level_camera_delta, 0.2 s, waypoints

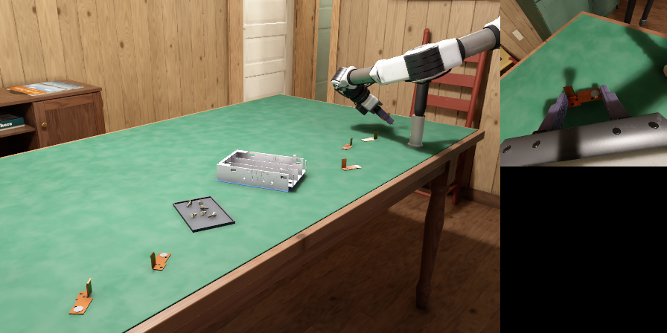R 489 417 1619, 76 64 11, 13 1 -99, 55. Base. Camera 1224, 0 35 94, 100 0 0

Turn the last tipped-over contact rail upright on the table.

R500508500500500500498
